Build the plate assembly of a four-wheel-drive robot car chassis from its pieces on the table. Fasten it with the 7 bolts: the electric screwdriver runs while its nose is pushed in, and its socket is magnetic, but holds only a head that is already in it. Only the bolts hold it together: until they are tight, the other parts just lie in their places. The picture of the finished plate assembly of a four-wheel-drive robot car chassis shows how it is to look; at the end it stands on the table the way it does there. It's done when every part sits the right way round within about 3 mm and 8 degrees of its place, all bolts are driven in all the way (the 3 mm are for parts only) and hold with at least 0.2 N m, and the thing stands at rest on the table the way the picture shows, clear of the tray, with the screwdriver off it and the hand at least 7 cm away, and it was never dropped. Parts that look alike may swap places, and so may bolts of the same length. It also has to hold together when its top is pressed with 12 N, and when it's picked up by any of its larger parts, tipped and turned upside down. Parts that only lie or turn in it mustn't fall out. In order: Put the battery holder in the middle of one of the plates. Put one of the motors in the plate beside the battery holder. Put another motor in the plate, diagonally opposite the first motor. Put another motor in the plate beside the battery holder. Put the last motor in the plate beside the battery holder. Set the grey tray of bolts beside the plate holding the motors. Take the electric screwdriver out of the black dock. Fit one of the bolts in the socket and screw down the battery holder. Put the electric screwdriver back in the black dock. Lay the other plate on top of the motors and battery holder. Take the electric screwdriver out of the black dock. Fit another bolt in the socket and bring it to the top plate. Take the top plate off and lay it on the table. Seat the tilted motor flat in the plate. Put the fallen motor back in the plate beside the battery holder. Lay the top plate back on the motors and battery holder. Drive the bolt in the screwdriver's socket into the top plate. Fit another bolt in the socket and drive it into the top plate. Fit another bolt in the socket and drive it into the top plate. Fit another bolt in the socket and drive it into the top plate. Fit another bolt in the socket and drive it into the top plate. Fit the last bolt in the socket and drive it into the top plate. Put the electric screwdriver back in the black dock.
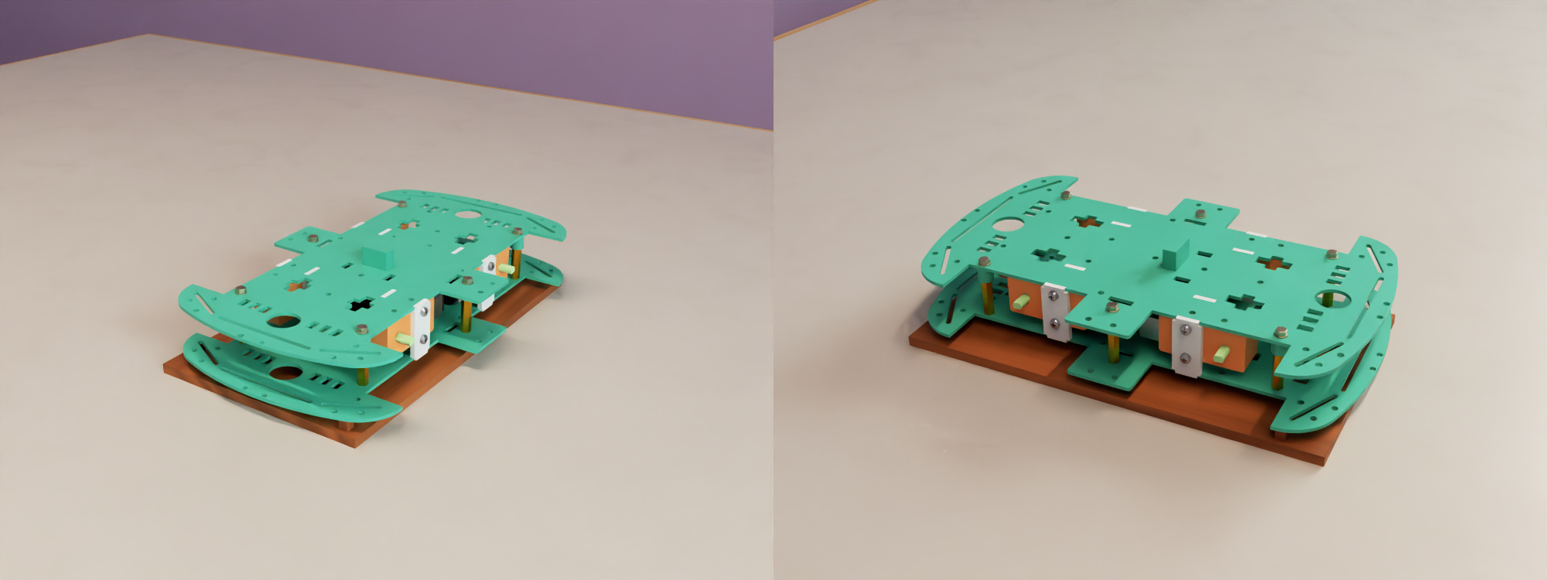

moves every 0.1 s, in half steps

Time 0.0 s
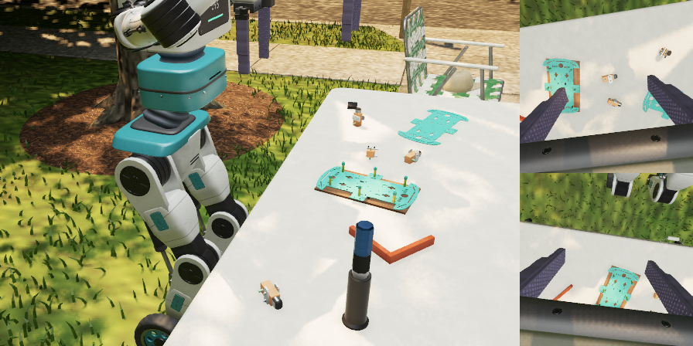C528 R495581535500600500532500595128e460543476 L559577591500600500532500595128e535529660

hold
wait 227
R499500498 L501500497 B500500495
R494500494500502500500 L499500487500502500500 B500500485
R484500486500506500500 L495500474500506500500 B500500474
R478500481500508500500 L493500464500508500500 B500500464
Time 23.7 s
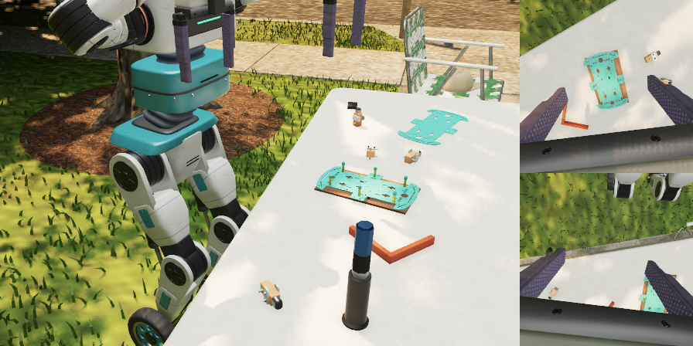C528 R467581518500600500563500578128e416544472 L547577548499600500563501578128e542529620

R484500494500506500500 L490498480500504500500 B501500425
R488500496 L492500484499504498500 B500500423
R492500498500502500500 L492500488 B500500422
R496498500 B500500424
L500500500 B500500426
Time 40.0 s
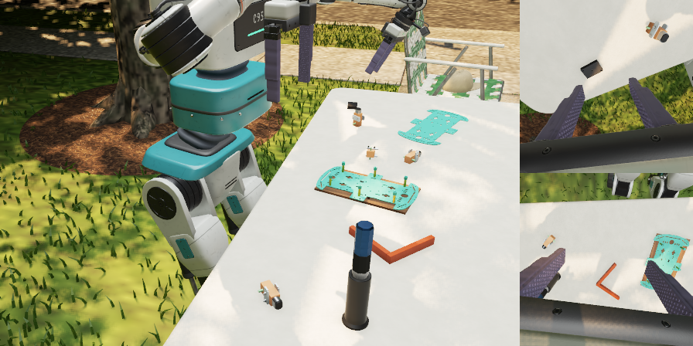C528 R513581489499600500548501588128e468544437 L594630678455589506457484411072e552559678

L467560545521462503500
L470556538520468501500
L472554530517472501500
L478542521513478501500
L485528514507486500500
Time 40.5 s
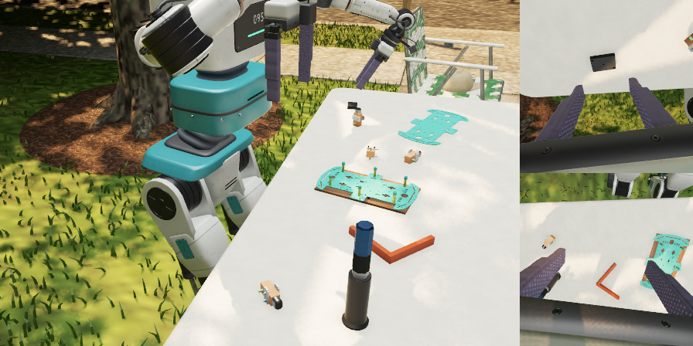C528 R513581489499600500548501588128e468544437 L587643687451587507482498402072e549562679

L493514507504494500500
hold
L500502500500500500500
hold
hold
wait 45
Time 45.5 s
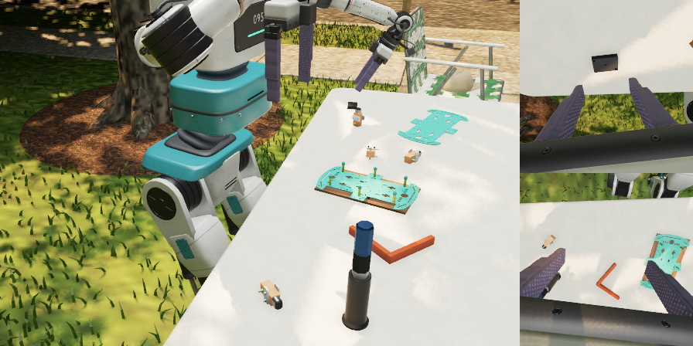C528 R513581489499600500548501588128e468544437 L586645688451587507485500401072e549562679

L500502500501500502500
L498510501502500506500
L498522501501502513500
L500534500504504521500e571510440
L501544497506506527500e577538424
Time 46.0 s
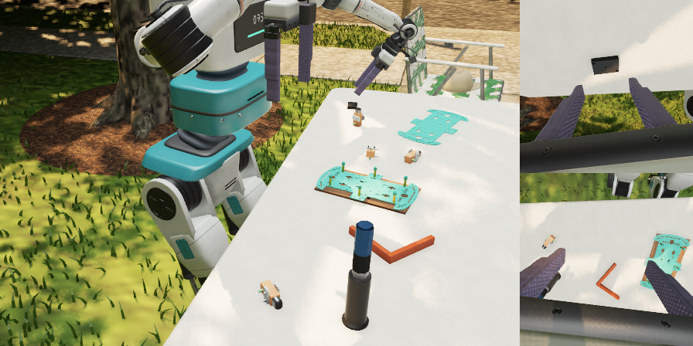C528 R513581489500600500548501588128e468544437 L586650688442581510484500401072e559562672

Re499496498 L496548498505506526500
L490544499505504518500e535560444
L481540500503504508500
L478530507502502503500
L486518504
